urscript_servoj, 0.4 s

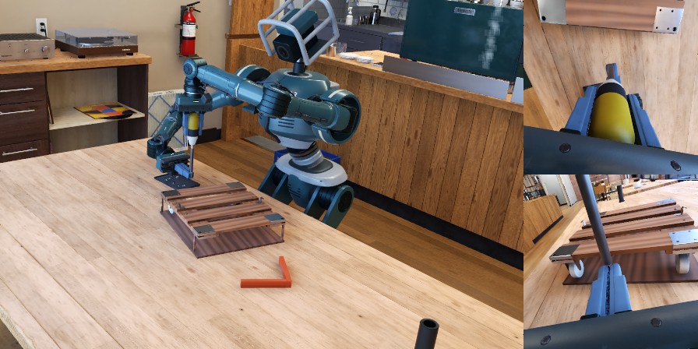R joints 39 54 -60 100 -33 49 -94, 418 -90 88, 1 99 -15, 100 -1 0, 1. L joints 105 0 -85 78 -76 98 -33, 417 -80 242, 0 -1 -100, 92 -39 0, 35. Torso joints 305. Base. Camera 1506 1363 803, -65 -66 -36, -73 68 8
servoj([0.6755, 0.9492, -1.0419, 1.7392, -0.5731, 0.8633, -1.6447]) # right
rq_move(252) # right
servoj([1.8369, 0.0038, -1.4758, 1.3700, -1.3223, 1.7056, -0.5678]) # left
rq_move(173) # left
set_torso([0.305])
set_base([0.000, 0.000, 0.0000])

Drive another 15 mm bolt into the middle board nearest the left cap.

servoj([0.6743, 0.9493, -1.0400, 1.7401, -0.5701, 0.8637, -1.6465]) # right
rq_move(255) # right
servoj([1.8274, 0.0030, -1.4656, 1.3717, -1.3280, 1.7094, -0.6885]) # left
rq_move(255) # left
set_base([0.000, 0.000, 0.0001])
